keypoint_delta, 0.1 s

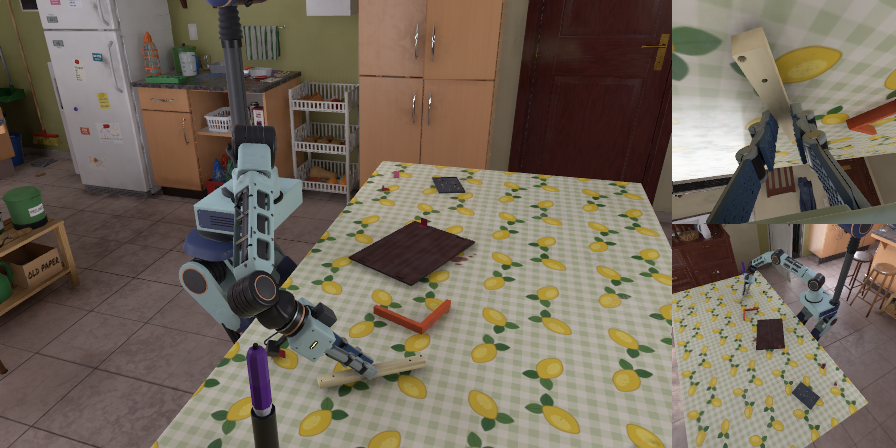R 38 686 792, 68 71 17, -26 1 97, 18. Base. Camera 726, -1 43 90, 100 3 0

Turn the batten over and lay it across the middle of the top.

R508462518485511505494513471
